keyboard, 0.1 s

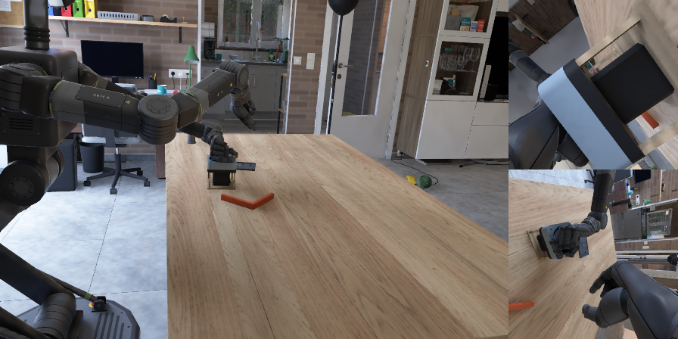R 7 286 1348, 57 81 15, -37 10 92, 11, tips 15 29 125, 15 66 125, 6 43 74, -10 40 66, -22 39 60. L -45 418 1419, 84 9 -54, 55 -6 83, 0, tips 19 -40 106, 20 -55 107, 7 -45 63, -10 -43 56, -22 -42 51. Base. Camera 536, 2 31 95, 100 -5 0

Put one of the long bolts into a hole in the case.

L> z2 thumb -1 3 1 index -1 -3 0 middle 0 1 3 ring 0 1 3 little 0 0 2
